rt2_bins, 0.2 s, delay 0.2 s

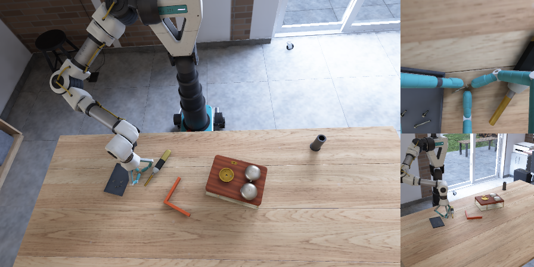R 518 -225 741, 0 0 -100, 58 81 0, 16, tips 0 -14 167, 12 7 166, -13 7 166. Base. Camera 908 167 1808, -49 -9 -86, -2 100 -9

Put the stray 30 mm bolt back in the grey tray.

0 128 128 128 128 128 128 231 128 129 129 127 127 128 129 127 128 128 128 128
